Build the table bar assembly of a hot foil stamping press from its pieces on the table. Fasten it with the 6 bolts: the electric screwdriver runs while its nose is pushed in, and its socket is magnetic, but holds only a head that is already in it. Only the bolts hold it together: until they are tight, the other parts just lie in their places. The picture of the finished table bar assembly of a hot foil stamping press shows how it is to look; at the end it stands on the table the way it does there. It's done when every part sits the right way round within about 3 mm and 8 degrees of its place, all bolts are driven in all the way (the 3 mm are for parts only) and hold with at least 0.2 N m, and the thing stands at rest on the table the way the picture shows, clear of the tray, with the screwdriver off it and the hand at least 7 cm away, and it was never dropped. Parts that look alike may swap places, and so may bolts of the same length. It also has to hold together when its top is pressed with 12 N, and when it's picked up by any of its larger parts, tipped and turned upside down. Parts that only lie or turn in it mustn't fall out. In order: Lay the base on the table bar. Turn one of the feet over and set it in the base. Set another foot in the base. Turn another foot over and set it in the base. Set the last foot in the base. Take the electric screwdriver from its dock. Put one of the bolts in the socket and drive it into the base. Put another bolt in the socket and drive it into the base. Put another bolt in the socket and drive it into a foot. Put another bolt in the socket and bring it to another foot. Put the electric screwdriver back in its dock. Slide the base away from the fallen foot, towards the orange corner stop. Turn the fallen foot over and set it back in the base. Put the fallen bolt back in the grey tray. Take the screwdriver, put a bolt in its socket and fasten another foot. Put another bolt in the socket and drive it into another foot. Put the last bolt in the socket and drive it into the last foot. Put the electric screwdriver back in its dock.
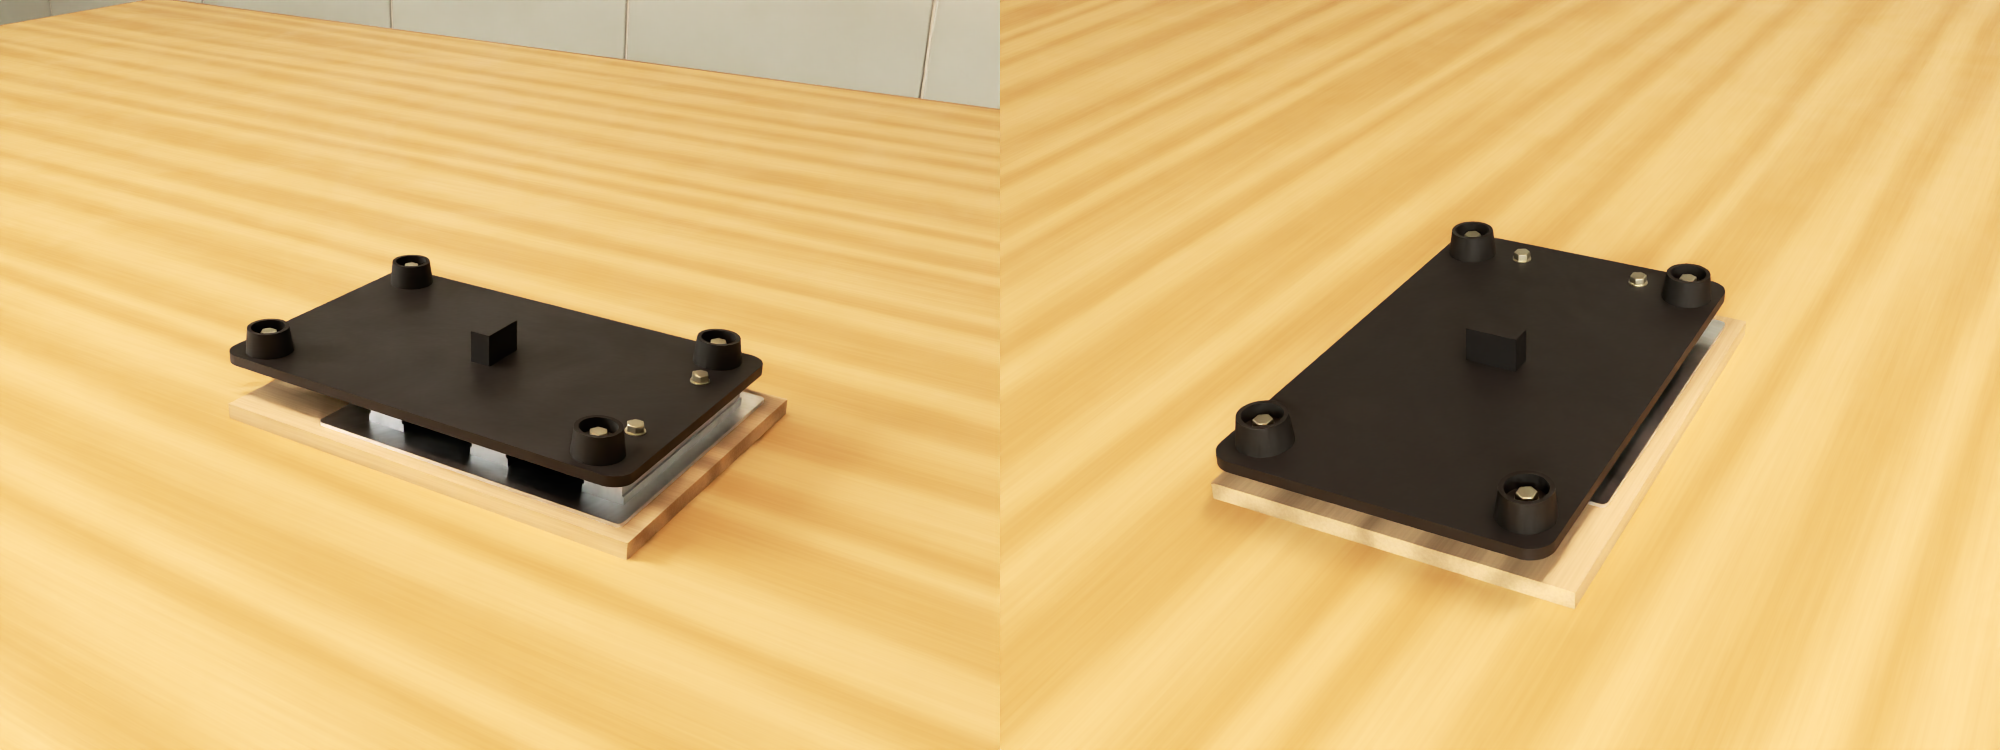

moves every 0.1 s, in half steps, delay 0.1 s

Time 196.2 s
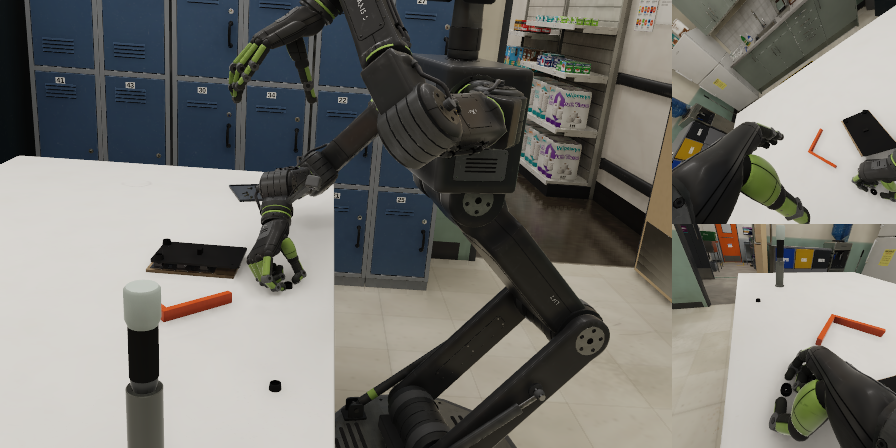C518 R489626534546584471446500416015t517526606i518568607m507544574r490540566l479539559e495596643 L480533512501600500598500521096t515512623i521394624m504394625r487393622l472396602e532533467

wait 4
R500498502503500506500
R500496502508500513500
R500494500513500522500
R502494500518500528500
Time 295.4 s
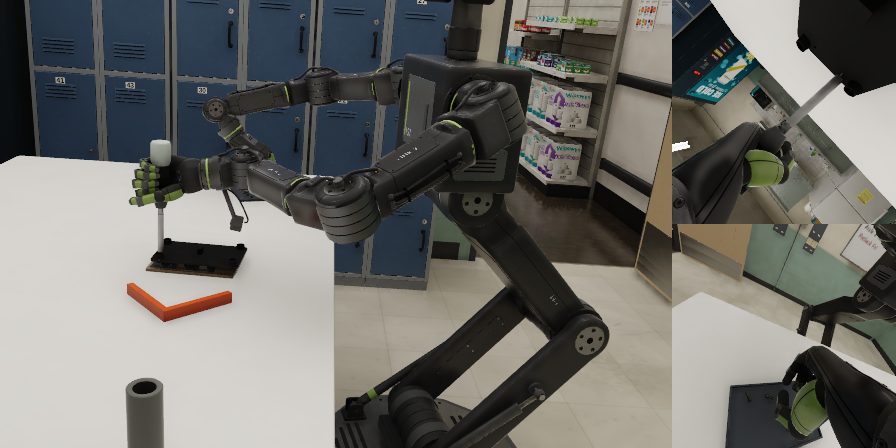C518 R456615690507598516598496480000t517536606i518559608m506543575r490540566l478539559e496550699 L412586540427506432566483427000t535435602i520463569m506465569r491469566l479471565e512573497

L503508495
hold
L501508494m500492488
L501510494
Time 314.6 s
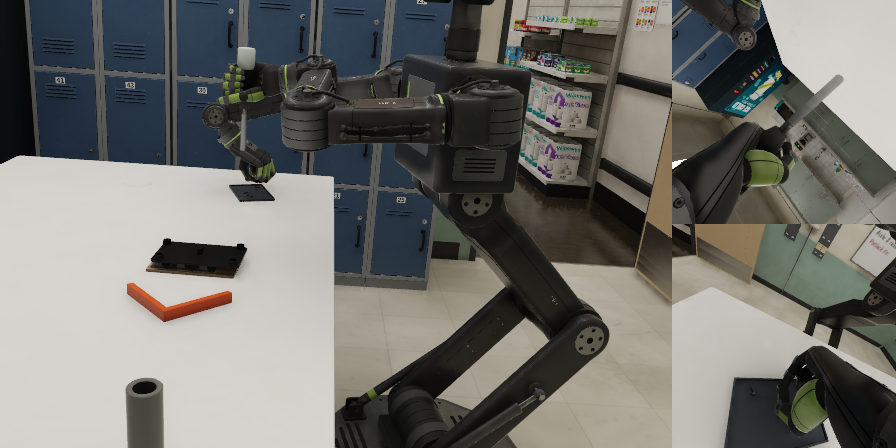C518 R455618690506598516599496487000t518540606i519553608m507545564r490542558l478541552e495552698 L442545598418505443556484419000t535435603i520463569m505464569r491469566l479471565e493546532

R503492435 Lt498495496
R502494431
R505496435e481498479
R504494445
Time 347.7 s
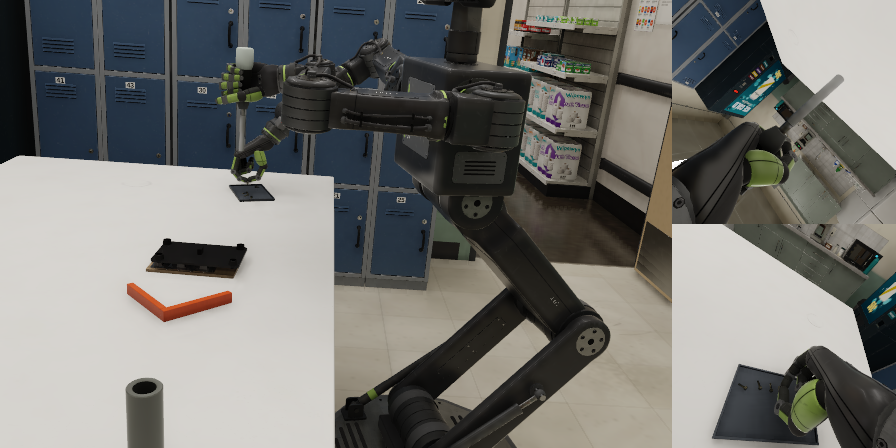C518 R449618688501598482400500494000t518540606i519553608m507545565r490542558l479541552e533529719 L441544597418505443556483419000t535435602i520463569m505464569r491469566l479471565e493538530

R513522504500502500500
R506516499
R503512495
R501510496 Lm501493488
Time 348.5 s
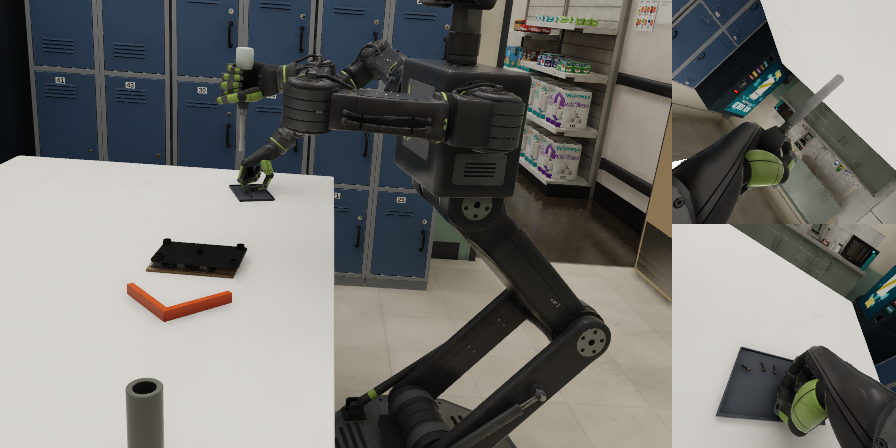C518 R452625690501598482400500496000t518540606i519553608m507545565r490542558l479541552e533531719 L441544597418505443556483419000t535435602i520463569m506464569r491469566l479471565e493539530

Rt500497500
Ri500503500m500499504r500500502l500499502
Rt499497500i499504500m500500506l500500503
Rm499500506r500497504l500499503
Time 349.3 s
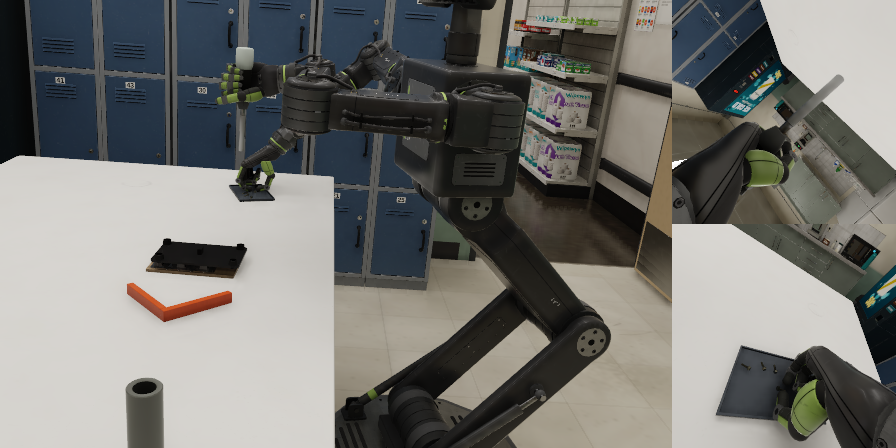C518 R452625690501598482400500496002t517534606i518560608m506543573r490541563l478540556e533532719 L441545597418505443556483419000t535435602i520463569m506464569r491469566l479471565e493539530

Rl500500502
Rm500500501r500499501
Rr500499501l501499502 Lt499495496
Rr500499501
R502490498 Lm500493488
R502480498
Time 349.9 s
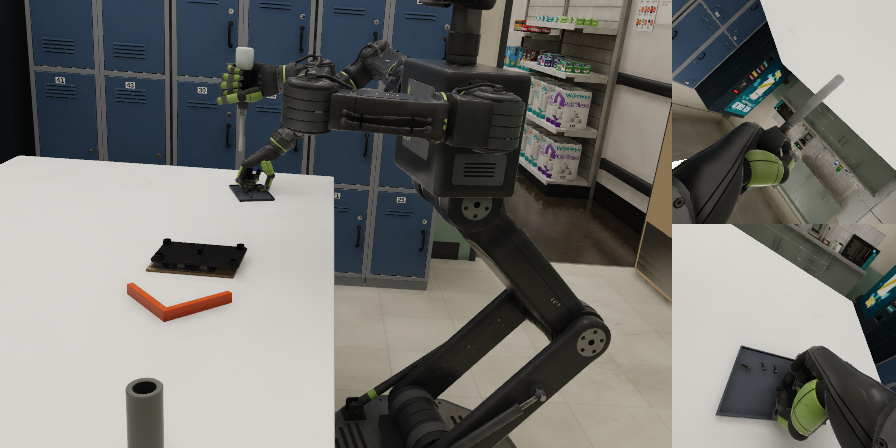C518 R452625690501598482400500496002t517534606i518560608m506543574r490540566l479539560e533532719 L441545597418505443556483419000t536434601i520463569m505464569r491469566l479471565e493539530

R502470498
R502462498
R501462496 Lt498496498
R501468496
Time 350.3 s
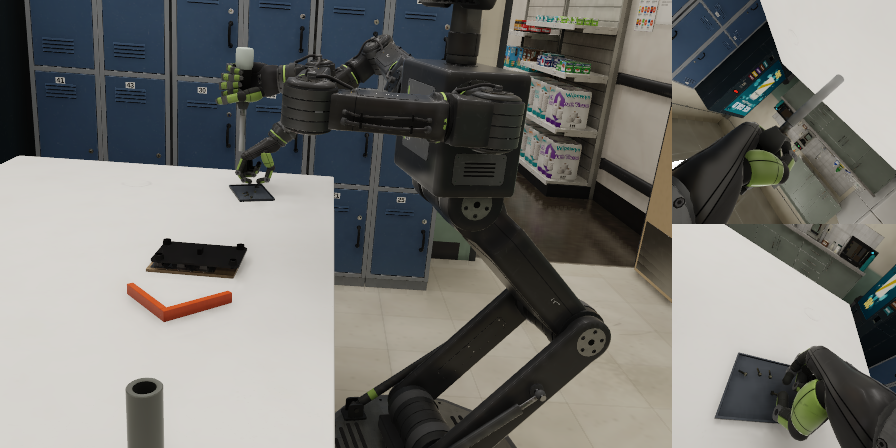C518 R452618690501598482400500496002t517534606i518560608m506543574r490540566l479539560e535528719 L441545597418505443556483419000t536434601i520463569m505464569r491469566l479471565e493539530

R504478497 Lr499489483
Ll498489482
hold
hold
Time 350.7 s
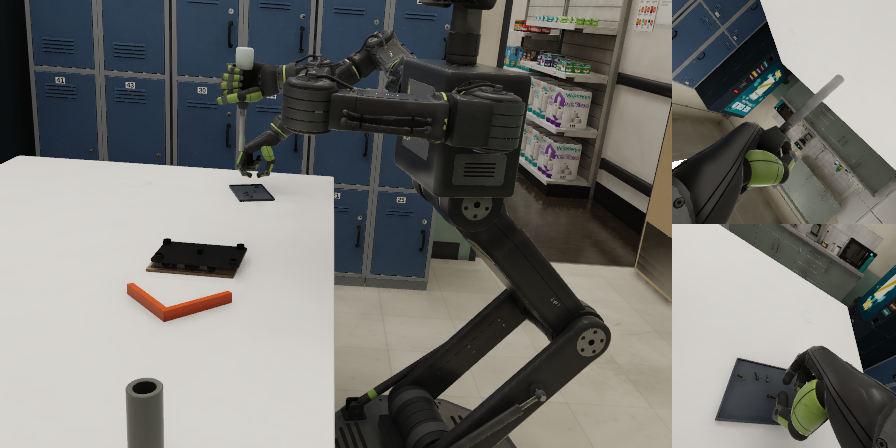C518 R452615690501598482400500496002t517534606i518560608m506543574r490540566l479539560e536525718 L441545597418505443556483419000t535435602i520463569m505464569r491469566l479471565e493539530

R502498498
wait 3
Ll499488482
R498488502504500501500
R495474509508500501500t500501500i500499500 Lm501493488
R490458516510500501500t500502499i500498499l500500499
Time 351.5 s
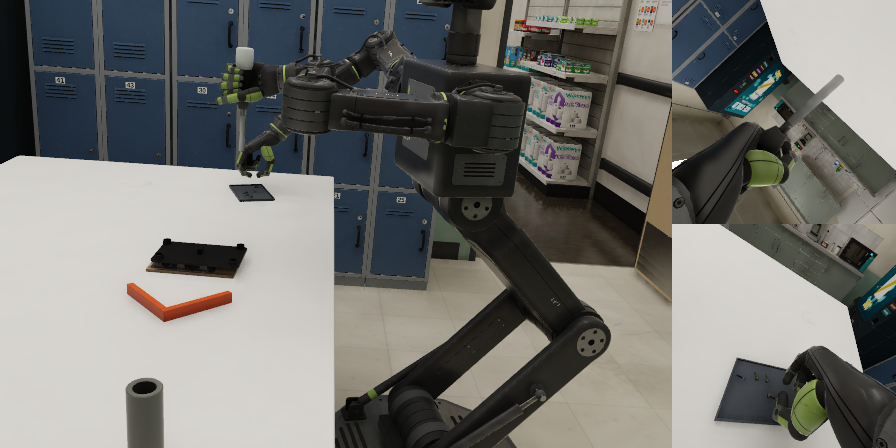C518 R452614690501599483400500496002t517534606i518560608m506543574r490540566l479539560e536525718 L441545597418505443556483419000t535435602i520463569m505464569r491469566l479471565e493539530

R489450520512500500500t500501500i500499500
R489448522514500502500 Lm500493488
R489450524514500502500
R491456520512500500500l500500501 Lt499496498
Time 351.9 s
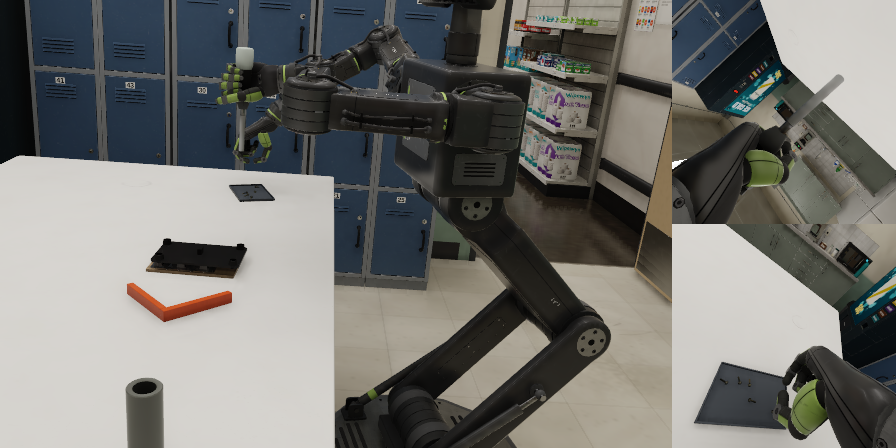C518 R449605695500600492400500496001t517535606i518559608m506543574r490540566l479539559e538520718 L441545597418505443556483419000t535435602i520463569m506464569r491469566l479471565e493539530

R492464515510500501500
R497478508
R500490502
hold
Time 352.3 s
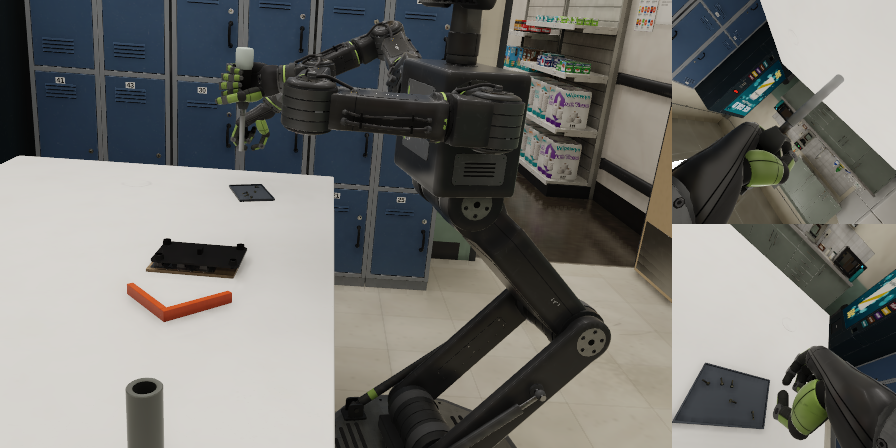C518 R447598699500600499400500496001t517535606i518559608m506543574r490540566l479539560e539518717 L441545597418505443556483419000t536435602i520463569m506464569r491469566l479471565e493539530

hold
hold
Lm499493488
Ll498489482
hold
hold
hold
hold
hold
Lm500493488
hold
hold
Lt498496497
Ll499488482
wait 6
Lt498496498
hold
hold
hold
hold
Lt499496498
Lm501493488
hold
hold
Ll498489482
Lm500493488
Li502491488
hold
Lt498495497
hold
hold
Lm499493488
hold
Ll499488482
hold
hold
R504500497 Li501492487
R507512493496496501500 Lt499495497
R510524486492492499500 Lm500493488
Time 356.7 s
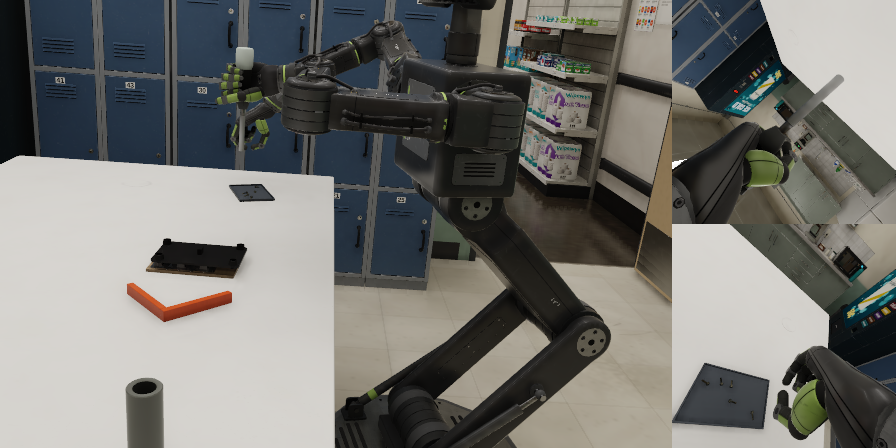C518 R447598699500600499400500496001t517535606i518559608m506543574r490540566l479539560e539518717 L441545597418505443556483419000t535435602i520463569m505464569r491469566l479471565e493539530

R514536484490488499500
R517546479488486498500
R519548475486486498500
R517544477486488500500
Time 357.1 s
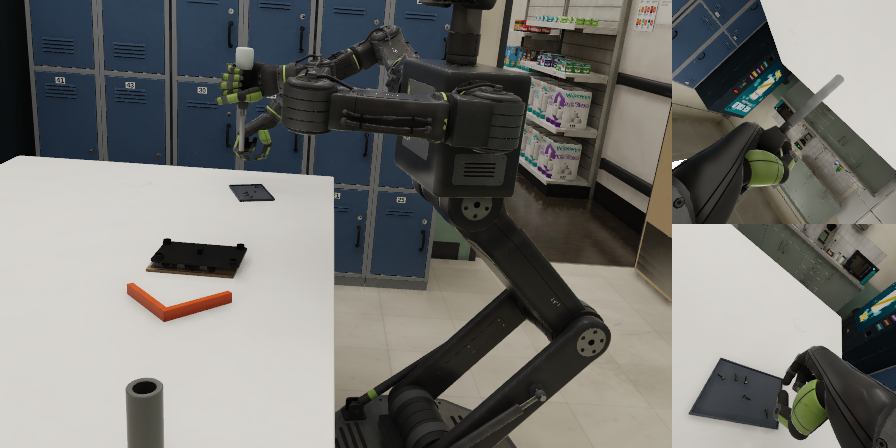C518 R450606696501600491401500487001t517535606i518559608m506543574r490540566l479539560e538522718 L441545597418505443556483419000t536435602i520463569m505464569r491469566l479471565e493539530

R514534482490490499500
R510522484493492497500 Ll498489482
R507510491
R503500495
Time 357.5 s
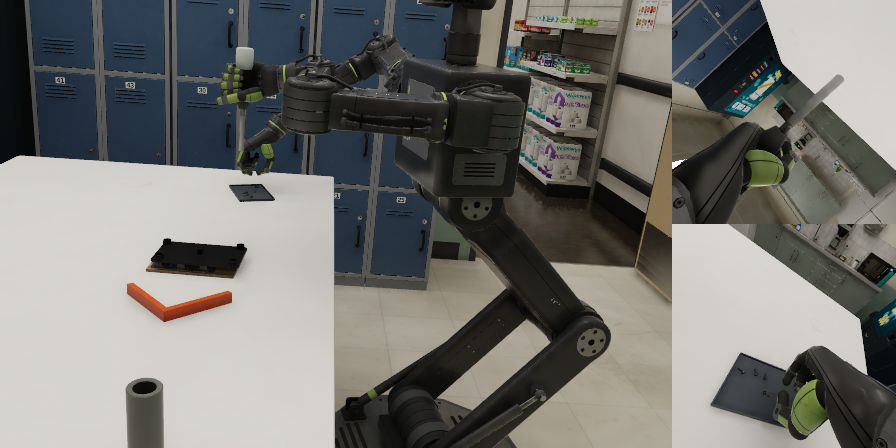C518 R452615691504598483402500479001t517535606i518559608m506543574r490540566l479539560e537528719 L441545597418505443556483419000t536435602i520463569m505464569r491469566l479471565e493539530

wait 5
Lt498495496
Ll499488482
hold
hold
Lt498495498
hold
hold
hold
hold
Lm501493488
R502500498
R501512494500502502500
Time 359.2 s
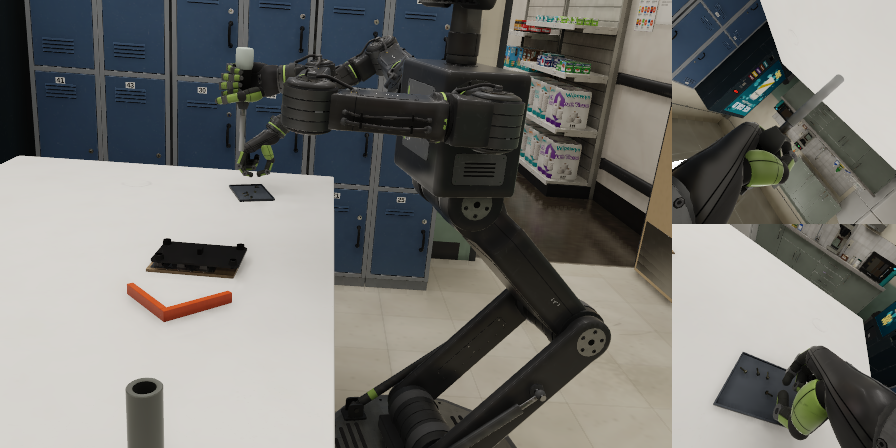C518 R452615691504598483402500479001t517535606i518559608m506543574r490540566l479539560e537528719 L441545597418505443556483419000t535435602i520463569m506464569r491469566l479471565e493539530

R503524492500506502500 Lm500493488
R505528489500508500500
R505526491500508500500
R503520492
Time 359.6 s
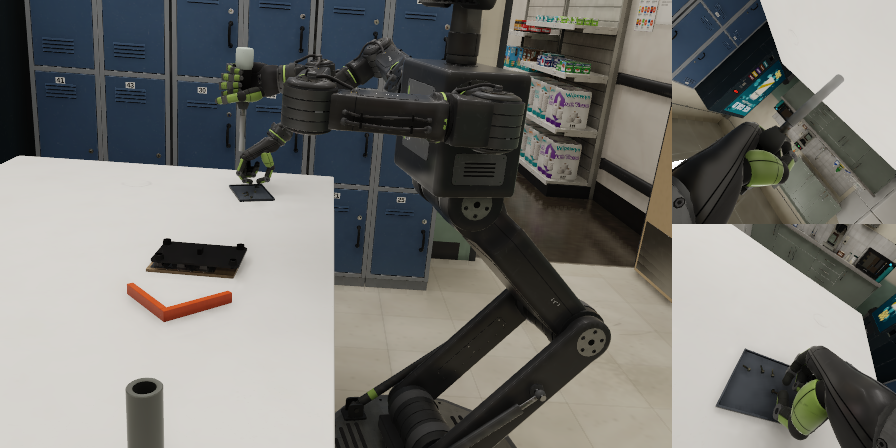C518 R453620690503598483401500484001t517535606i518559608m506543574r490540566l479539560e535530719 L441545597418505443556483419000t535435602i520463569m506464569r491469566l479471565e493539530

R503514492500504502500
R503512495
R502510498500500500500 Lt499495496l498489482
hold
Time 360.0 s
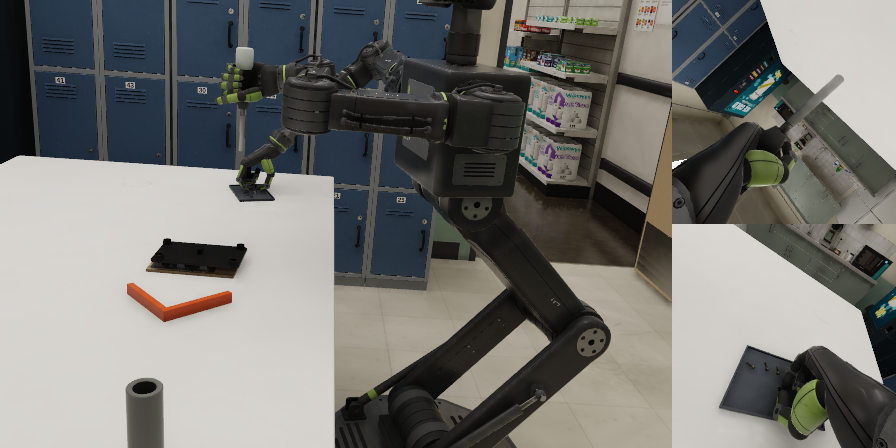C518 R453624689502598483401500486001t517535606i518559608m506543574r490540566l479539560e534531719 L441545597418505443556483419000t535435602i520463569m506464569r491469566l479471565e493539530

R502500498 Lm499493488
R504498497
hold
Lt498496498
hold
R504498497
R504500497 Lm500493488
hold
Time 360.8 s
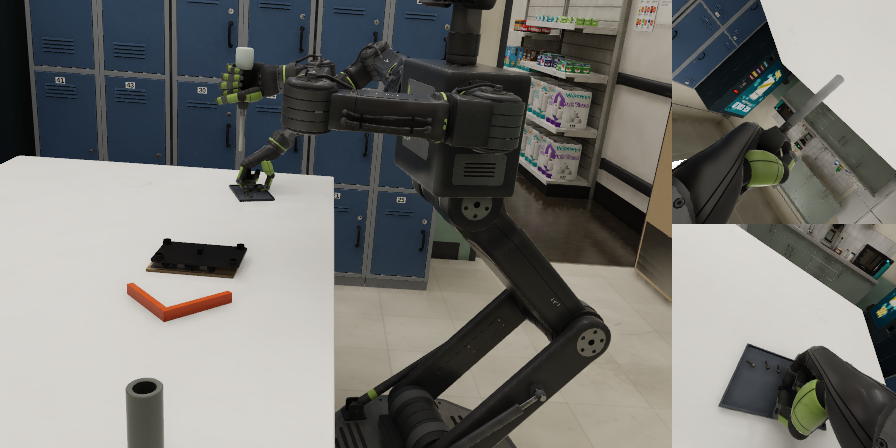C518 R453625689502598483401500486001t517535606i518559608m506543574r490540566l479539560e533532719 L441545597418505443556483419000t535435602i520463569m505464569r491469566l479471565e493539530

R502500498
R502500498t500501500i500498500 Ll499488482
Rt500501499i500498499l500500499
Rt501503498i501496498m500500497r500500497l500500497
Rl501500497
Rm500500497r500500497
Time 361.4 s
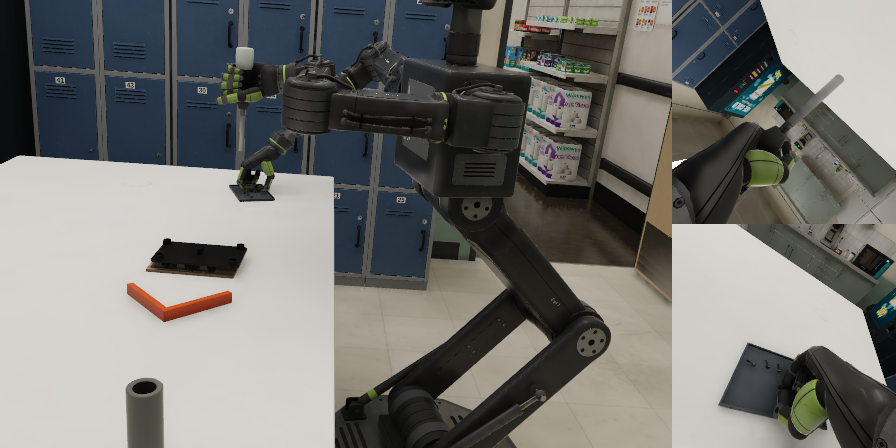C518 R453626689502598483401500486000t518538605i519556607m506543572r490540564l479539558e533533719 L441545597418505443556483419000t535435602i520463569m505464569r491469566l479471565e493539530

R502498498t500501500m500500497r500500497l501501498
Ri500499500m500500497l500500498
Rt500501500m500500497r500500497l500500498
R503500495i500499500m500500497r500501498l500501498
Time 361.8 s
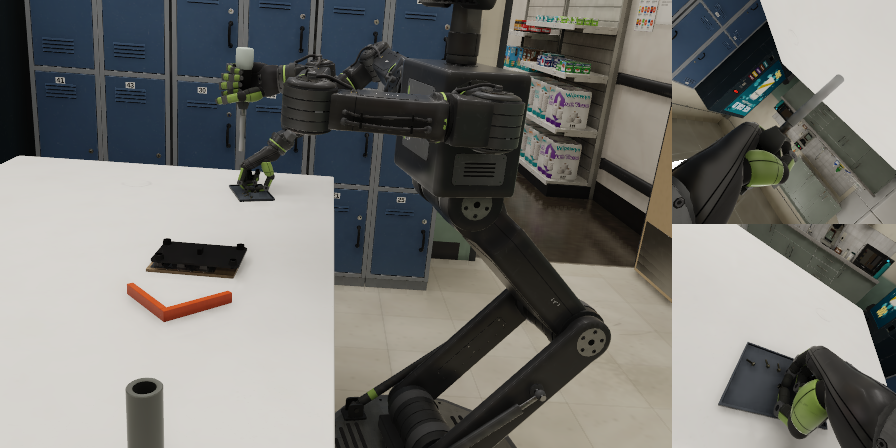C518 R453626689502598483401500486000t518539605i519554606m506543569r490540561l479539555e533533719 L441545597418505443556483419000t535435602i520463569m505464569r491469566l479471565e493539530

Rt500501500r500501498
Rt500501500i500499500m500501498l500501499
Rr500501499 Lt499496498
hold
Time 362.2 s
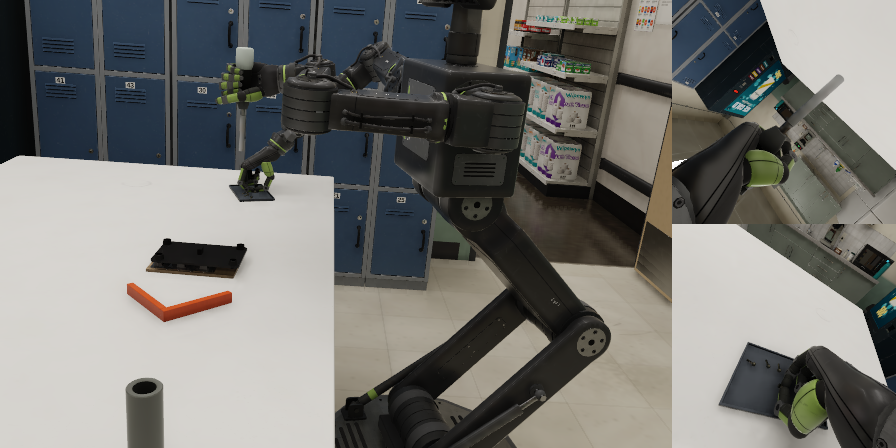C518 R453626689502598483401500486000t518540604i519554606m506544566r490541559l479541553e533533719 L441545597418505443556483419000t535435602i520463569m505464569r491469566l479471565e493539530

Rt500501500
hold
hold
Lm501493488l498489482
hold
hold
hold
Lm500493488
Lt498496497
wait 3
R502496498t500502500i500498500l500500499 Ll499488482
R504490497r500501499 Lm499493488
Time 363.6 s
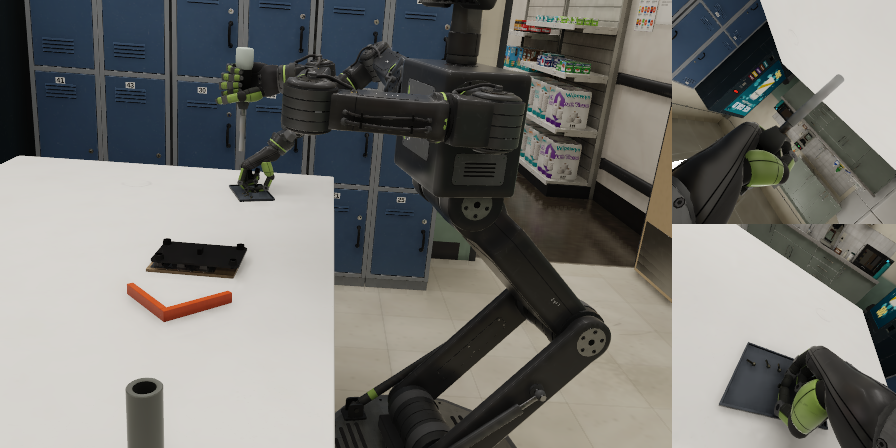C518 R453626689502598483401500486000t518540605i519554606m506544565r490542558l479541553e533533719 L441545597418505443556483419000t535435602i520463569m506464569r491469566l479471565e493539530

R504484497
R502480498t500502499m500500499
R502476498i501497499
R501472496e502480498
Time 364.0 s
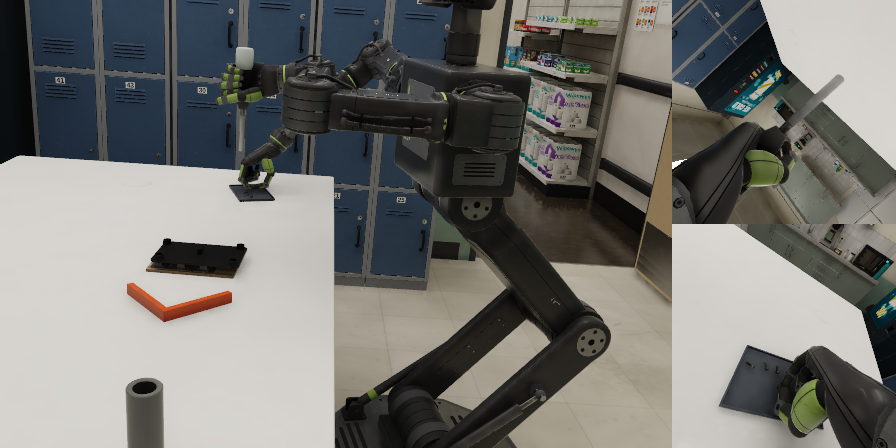C518 R453622689502598483401500486000t518540605i519553607m506544564r490542558l478541552e534530719 L441545597418505443556483419000t535435602i520463569m505464569r491469566l479471565e493539530

R501470490t500503499
R501472482
R502478473 Lm500493488
R503484465
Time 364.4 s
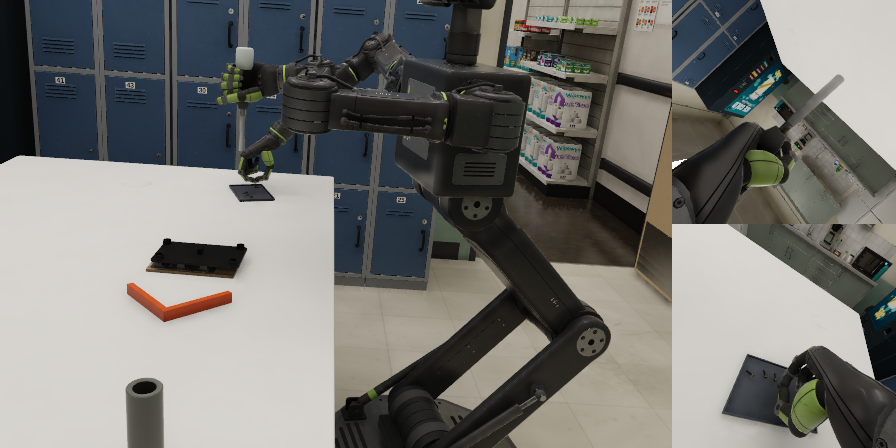C518 R453617687502598483401500486000t518540606i520553607m506544564r490542558l478541552e534527718 L441545597418505443556483419000t535435602i520463569m505464569r491469566l479471565e493539530

R505490461
R504494459
R504496459
R502494459 Ll498489482
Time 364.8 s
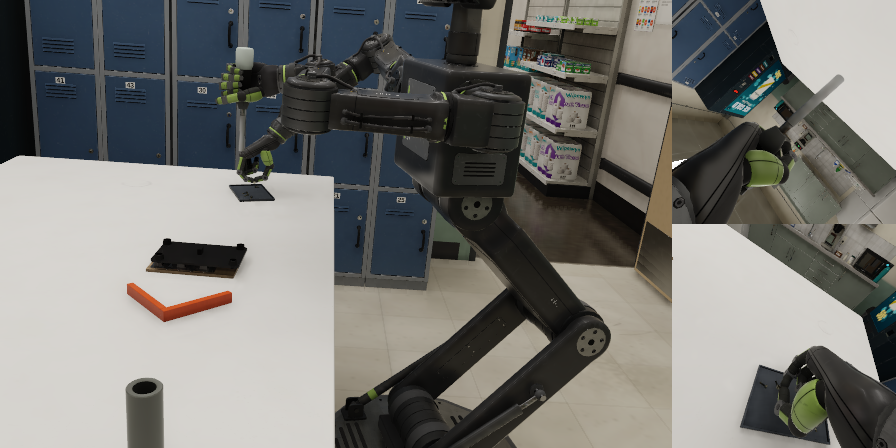C518 R453616679503598483401500486000t518540606i520553607m506544564r490542558l478541552e534527718 L441545597418505443556483419000t535435602i520463569m505464569r491469566l479471565e493539530

R500494460 Lt499496498
R503494461i500497498
R505496463
R503496463
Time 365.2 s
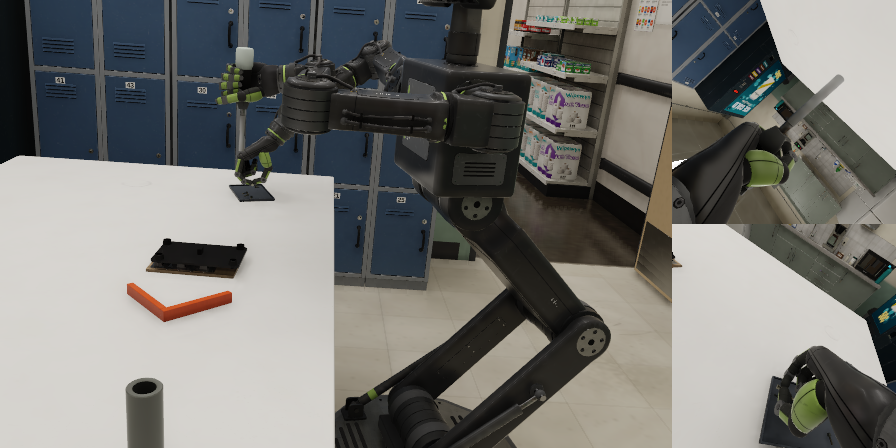C518 R453615671503598483401500486000t518540606i519553607m506544564r490542558l478541552e533531719 L441545597418505443556483419000t535435602i520463569m505464569r491469566l479471565e493539530

R503496461
R503496461 Lr500489484
R505496465
R506496471
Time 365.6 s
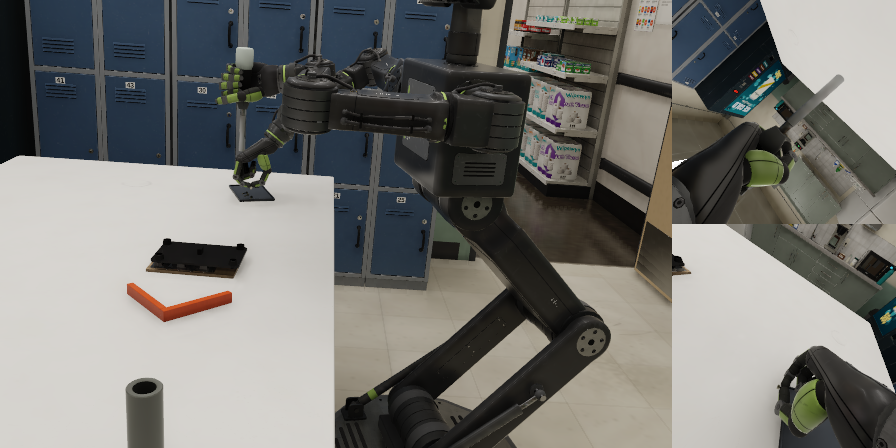C518 R453615663503598483401500486000t518540606i519553607m506544564r490542558l478541552e531536719 L441545597418505443556483419000t535435602i520463569m505464569r491469566l479471565e493539530

R503496479 Lr499489484l499488482
R503496490
hold
hold
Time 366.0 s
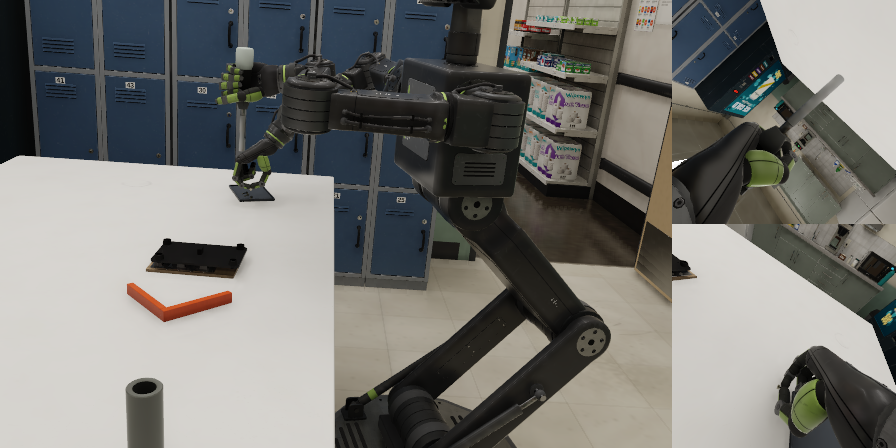C518 R453615659503598483401500486000t518540606i519553607m506544564r490542558l478541552e530539719 L441545597418505443556483419000t535435602i520463569m505464569r491469566l479471565e493539530

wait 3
Lm501493488
Lr498489484
hold
Lm500493488
Rt501503499
Ll498489482
hold
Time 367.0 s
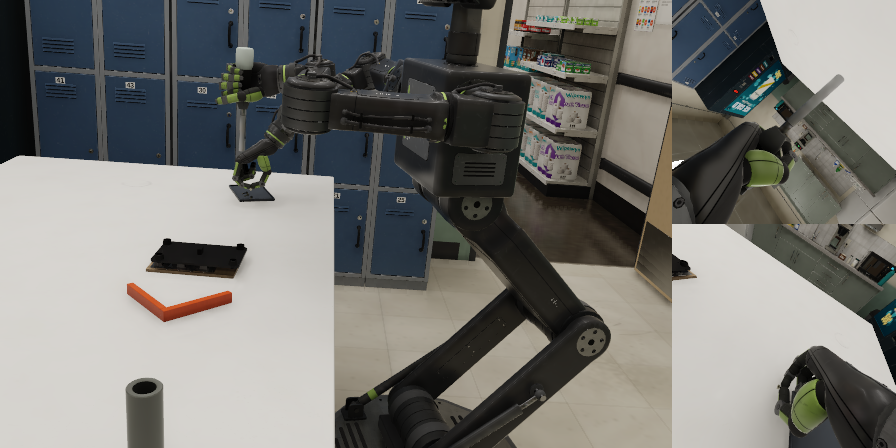C518 R454615659503598483401500486000t518540606i519553607m506544564r490542558l478541552e530539719 L441545597418505443556483419000t535435602i520463569m506464569r491469566l479471565e493539530

Lt498495497
hold
hold
hold
Lm499493488
hold
hold
Lr499489483
Ll499488482
hold
hold
Lm500493488
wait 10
R502496498
R502488486500496500500
R502476471500492500500
